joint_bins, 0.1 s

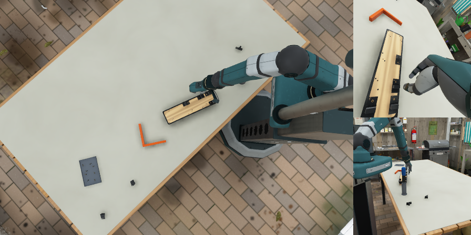R joints -89 49 108 -3 0, 55 532 94, -1 -18 -98, 2 98 -18, 10, tips 15 29 125, 15 65 126, 7 43 74. Torso joints 710. Base. Camera -237 626 1386, 11 1 -99, 10 -99 1

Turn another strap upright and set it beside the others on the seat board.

131 127 128 134 139 27 128 128 128 128 128 128 128 128 128 128 128 128 128
